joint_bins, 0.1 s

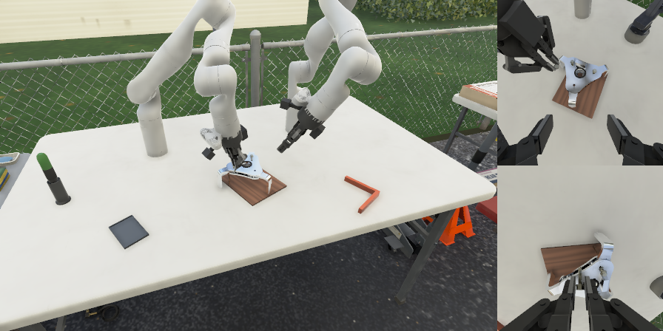R joints 59 48 63 94 -53 83 -54, 442 -73 146, -22 20 -96, -93 -34 14, 13. L joints 9 41 -7 74 -24 84 -53, 488 85 214, -38 -39 -84, -71 70 0, 76. Camera 1204 -267 679, -78 24 -58, 30 95 0

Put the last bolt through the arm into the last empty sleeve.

130 126 123 129 123 124 134 1 128 128 128 128 128 128 128 225
